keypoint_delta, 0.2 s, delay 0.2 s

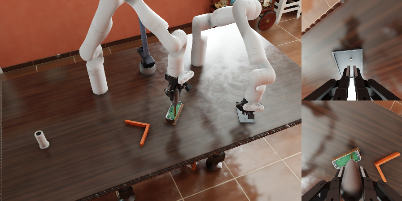R 80 955 999, 1 100 0, -72 0 -70, 35. L 448 1079 991, 4 97 26, -99 0 16, 8. Camera 1132, -3 70 71, 100 4 0

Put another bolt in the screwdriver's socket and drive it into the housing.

R500502500493499493507499507 L500500500496500500505500499
